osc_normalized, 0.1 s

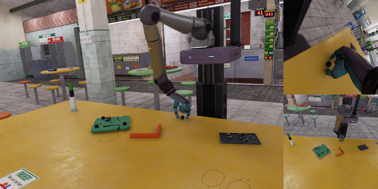R 242 -50 18, 17 5 -98, -30 96 0, 21, tips 15 22 124, 16 72 126, 6 44 74, -10 40 66, -22 39 60. Base. Camera 1306 466 421, -79 -58 -22, -57 81 -8

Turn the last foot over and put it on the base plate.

[-0.005, 0.000, -0.004, 0.035, -0.089, 0.000, 0.56, 0.000, 0.000, 0.000, 0.000, 0.000, 0.000, 0.000, 0.000, 0.000, 0.000, 0.000, 0.000, 0.000, 0.000, 0.000, 0.000, 0.000, 0.000]
